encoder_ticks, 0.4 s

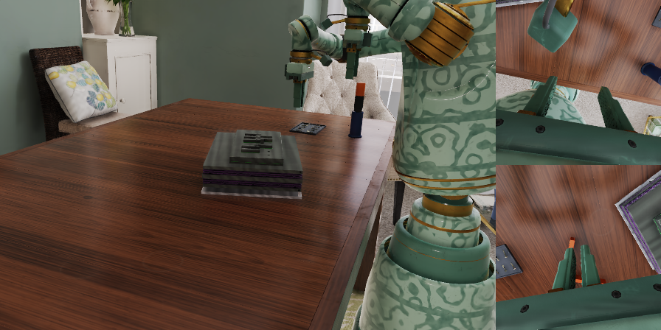R joints 85 25 -74 109 125 -129 -48, 450 -75 144, -1 0 -100, 9 100 0, 9. L joints 132 -4 -96 108 143 -87 132, 303 -84 243, 0 0 -100, 0 -100 0, 60. Torso joints 250. Base. Camera 100 1256 391, 34 -89 -31, -93 -37 4
3020,2336,1204,3292,3475,578,1507,9,3550,1999,951,3282,3672,1056,3555,60,250,0,0,2048

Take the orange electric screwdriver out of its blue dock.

3019,2337,1205,3292,3475,578,1507,10,3550,1997,951,3280,3673,1055,3555,60,250,0,-100,2050
